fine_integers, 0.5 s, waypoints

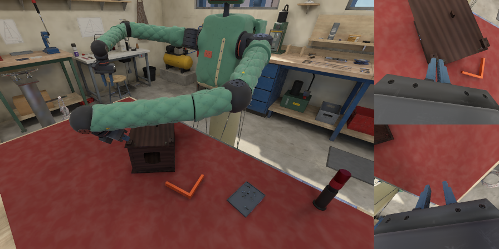R 675 -436 1041, 0 1 -100, 71 -71 -1, 30. L 880 43 982, -60 -15 -79, -25 97 0, 6. Base. Camera 1141 603 1434, -63 -53 -56, -65 76 1
67546,-43599,104147,-28975,-11955,17,3009,88034,4261,98196,3089,-24635,1093,598,0,0,0

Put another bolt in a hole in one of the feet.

67554,-43588,104158,-28959,-11949,44,3009,87957,4327,97548,3077,-24604,1128,19,3,0,3
